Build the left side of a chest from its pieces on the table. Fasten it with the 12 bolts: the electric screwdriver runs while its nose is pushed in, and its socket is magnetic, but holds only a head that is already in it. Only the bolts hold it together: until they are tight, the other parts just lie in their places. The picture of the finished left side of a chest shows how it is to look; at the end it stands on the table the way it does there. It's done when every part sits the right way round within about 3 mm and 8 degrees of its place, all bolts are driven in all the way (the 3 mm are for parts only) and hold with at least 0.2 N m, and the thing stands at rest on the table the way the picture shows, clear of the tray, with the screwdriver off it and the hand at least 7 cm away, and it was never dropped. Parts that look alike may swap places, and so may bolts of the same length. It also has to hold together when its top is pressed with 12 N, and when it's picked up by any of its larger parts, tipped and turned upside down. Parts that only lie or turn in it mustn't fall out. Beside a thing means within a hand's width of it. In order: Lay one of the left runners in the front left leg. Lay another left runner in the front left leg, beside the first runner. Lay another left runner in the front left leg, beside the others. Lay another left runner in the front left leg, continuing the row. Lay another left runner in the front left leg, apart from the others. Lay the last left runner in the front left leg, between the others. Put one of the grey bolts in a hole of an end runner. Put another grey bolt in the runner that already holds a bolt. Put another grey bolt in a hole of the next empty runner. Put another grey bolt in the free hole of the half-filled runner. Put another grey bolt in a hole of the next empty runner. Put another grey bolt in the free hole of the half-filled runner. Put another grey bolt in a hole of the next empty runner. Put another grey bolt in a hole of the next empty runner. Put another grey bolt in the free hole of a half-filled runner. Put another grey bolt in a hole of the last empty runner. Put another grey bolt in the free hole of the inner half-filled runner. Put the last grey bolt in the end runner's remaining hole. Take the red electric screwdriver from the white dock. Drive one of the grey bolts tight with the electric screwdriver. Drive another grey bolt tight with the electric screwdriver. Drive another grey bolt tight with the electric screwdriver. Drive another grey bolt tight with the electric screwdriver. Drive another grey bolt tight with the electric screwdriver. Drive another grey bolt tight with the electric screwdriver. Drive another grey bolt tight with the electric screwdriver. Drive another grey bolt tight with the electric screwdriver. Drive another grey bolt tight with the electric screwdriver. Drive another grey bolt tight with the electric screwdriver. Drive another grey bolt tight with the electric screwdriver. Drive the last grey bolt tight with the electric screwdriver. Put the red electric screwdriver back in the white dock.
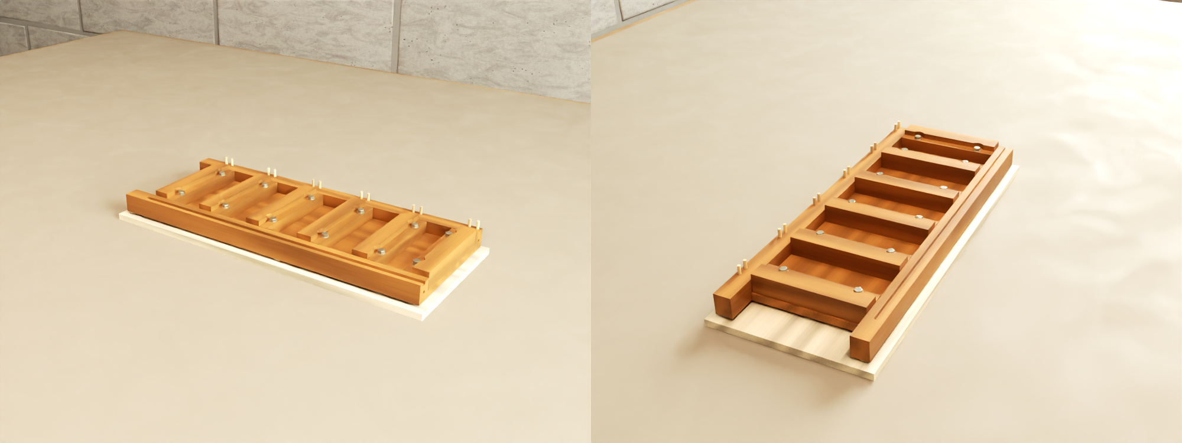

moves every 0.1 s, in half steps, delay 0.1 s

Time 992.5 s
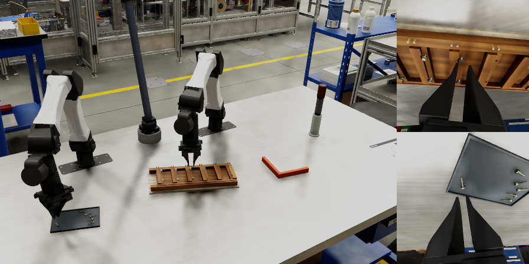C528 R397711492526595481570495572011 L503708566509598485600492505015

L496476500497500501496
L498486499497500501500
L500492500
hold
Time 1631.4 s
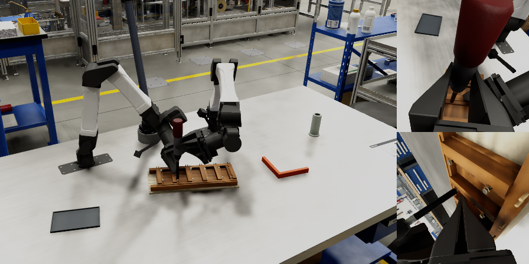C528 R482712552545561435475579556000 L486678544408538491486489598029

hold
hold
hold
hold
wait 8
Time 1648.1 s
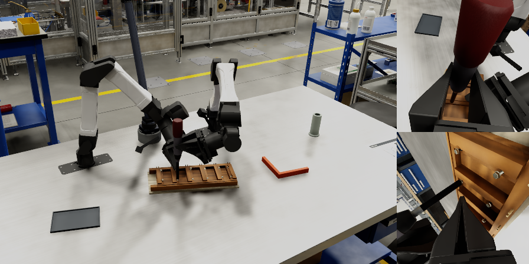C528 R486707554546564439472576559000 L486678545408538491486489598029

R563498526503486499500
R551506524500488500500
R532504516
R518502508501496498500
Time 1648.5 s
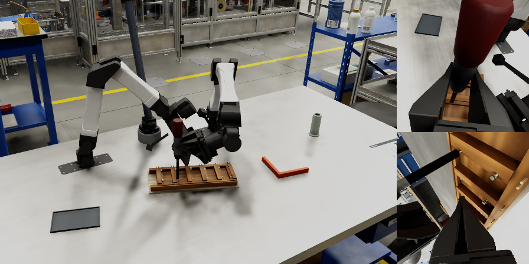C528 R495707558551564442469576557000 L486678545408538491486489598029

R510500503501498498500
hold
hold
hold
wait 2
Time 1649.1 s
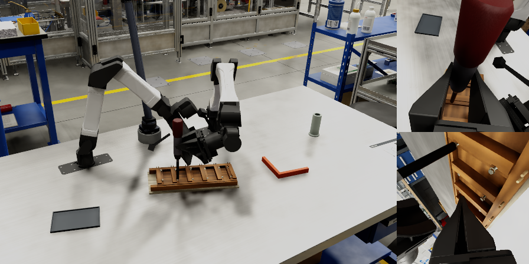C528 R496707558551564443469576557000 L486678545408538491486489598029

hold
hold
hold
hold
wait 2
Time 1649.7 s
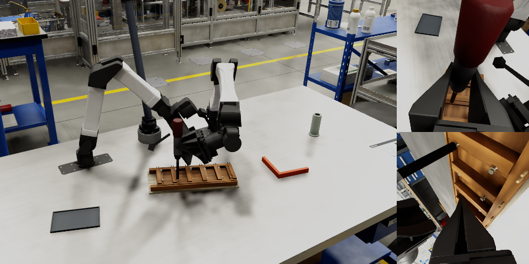C528 R496707558551564443469576557000 L486678545408538491486489598029

hold
hold
hold
hold
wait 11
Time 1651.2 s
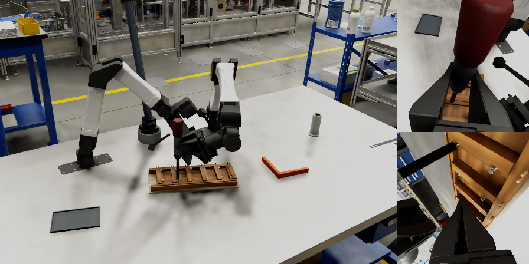C528 R496707558551564443469576557000 L486678545408538491486489598029

hold
hold
hold
hold
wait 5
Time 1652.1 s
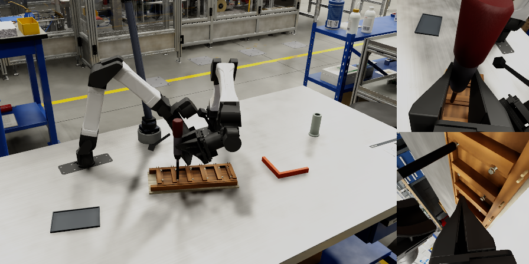C528 R496707558551564443469576557000 L486678545408538491486489598029

hold
hold
hold
hold
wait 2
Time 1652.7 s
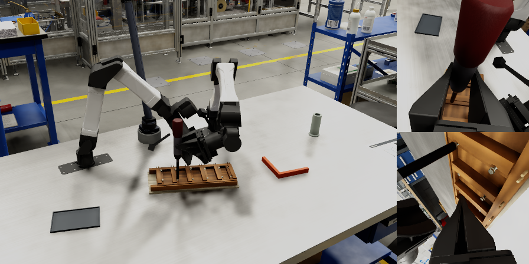C528 R496707558551564443469576557000 L486678545408538491486489598029

R503502499500500500500
R499506497
R499510497498502499500
R497516496
R496520495
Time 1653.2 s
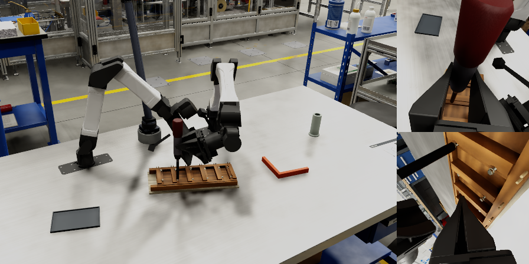C528 R496708558551564442470576557000 L486678545408538491486489598029

R495520497497500501500
R497520496
R497522494
R494524499501502503500
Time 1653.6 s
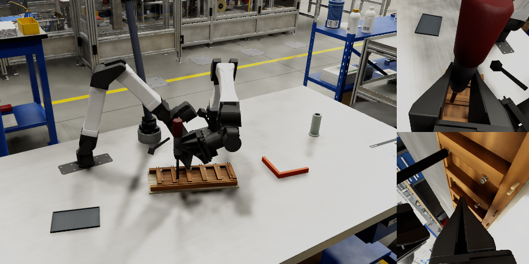C528 R496712557551563442470577557000 L486678545408538491486489598029

R490528501502500505500
R485534503504500509500
R478546506507500513500
R470556508510498519500
R463566509512498523500
R459574516513496526500
R456578517515496527500
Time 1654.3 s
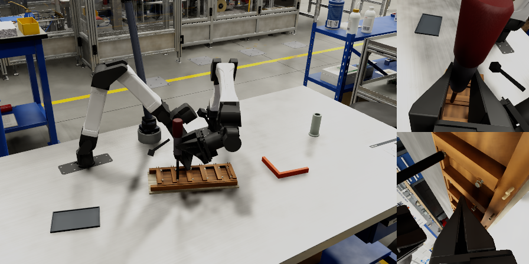C528 R495713558551563442470576557000 L486678545408538491486489598029

R453582515
hold
R454582516516496529500
hold
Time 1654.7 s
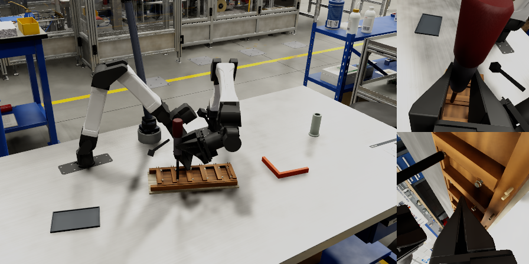C528 R495713558551563441470577556000 L486678545408538491486489598029

hold
hold
R453582517
hold
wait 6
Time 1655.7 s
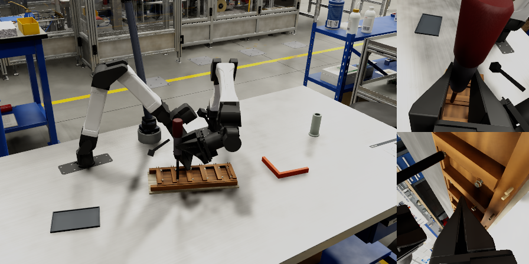C528 R495713558551563441470577556000 L486678545408538491486489598029

hold
hold
hold
hold
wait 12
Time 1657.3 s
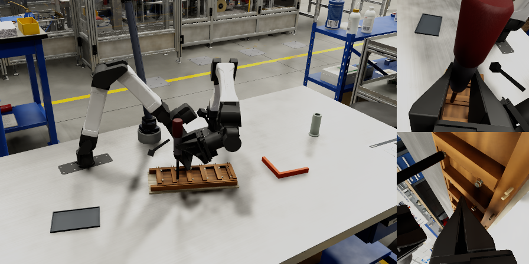C528 R495713558551563441470577556000 L486678545408538491486489598029

hold
hold
hold
hold
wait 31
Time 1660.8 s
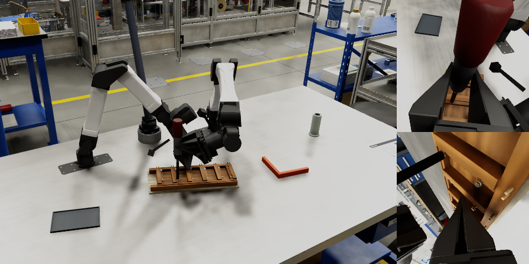C528 R495713558551563441470577556000 L486678545408538491486489598029

hold
hold
hold
hold
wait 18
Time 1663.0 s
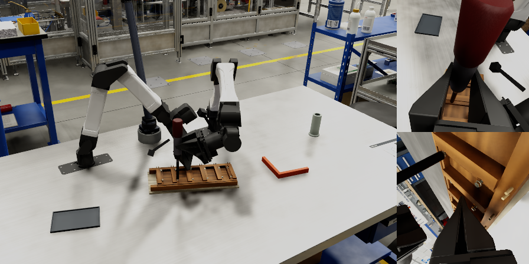C528 R495713558551563441470577556000 L486678545408538491486489598029

hold
hold
hold
hold
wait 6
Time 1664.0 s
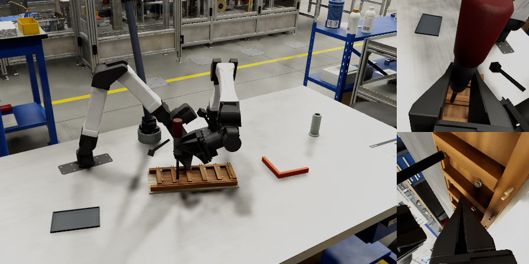C528 R495713558551563441470577556000 L486678545408538491486489598029

hold
hold
hold
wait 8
L497510501497500496500
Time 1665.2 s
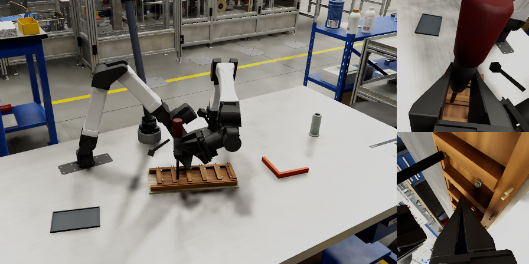C528 R495713558551563441470577556000 L486678545408538491486489598029

L496500500495502497500
L496508500496502495500
L496524500499502490500
L497542501502502485500
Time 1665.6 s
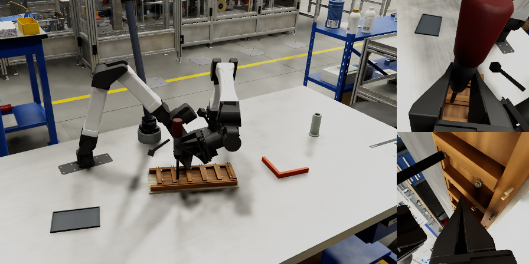C528 R495713558551563441470577556000 L486678545408538491486490599029

L499556502505502480500
L501572503507502476500
L503588502510502474500
L507602504511502472500
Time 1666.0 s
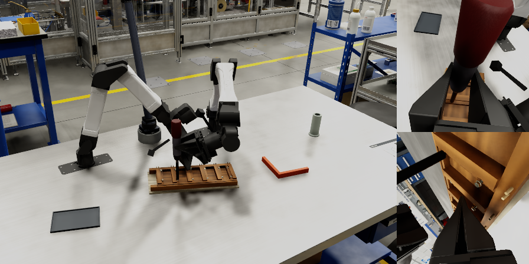C528 R495713558551563441470577556000 L485680545409541491486491599029

L510614503513500468500
L513628505515502465500
L514640508517502461500
L515648511518502460500
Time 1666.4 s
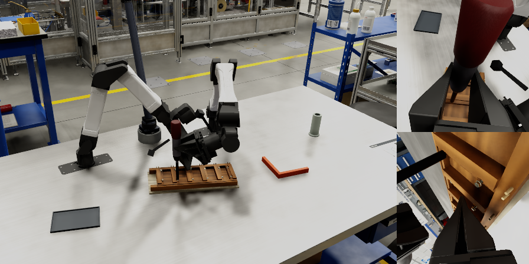C528 R495713558551563441470577556000 L485681545409542491486490599029

L516652512519502458500
hold
L515652511
hold
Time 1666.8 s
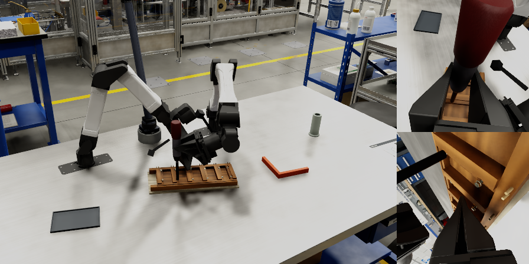C528 R495713558551563441470577556000 L486681545409541491486490598029

hold
hold
hold
hold
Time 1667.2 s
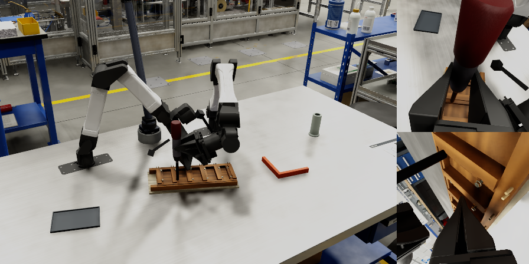C528 R495713558551563441470577556000 L486681545409541491486490598029

hold
hold
hold
hold
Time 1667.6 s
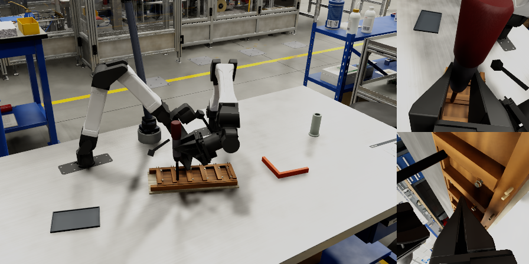C528 R495713558551563441470577556000 L486681545409541491486490598029

hold
hold
hold
hold
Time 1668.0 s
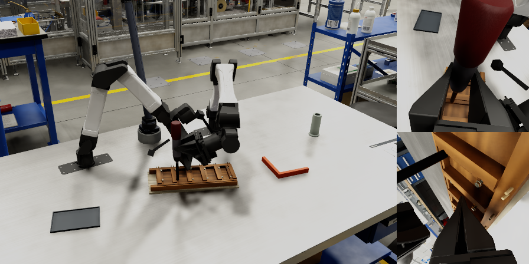C528 R495713558551563441470577556000 L486681545409541491486490598029

hold
hold
hold
hold
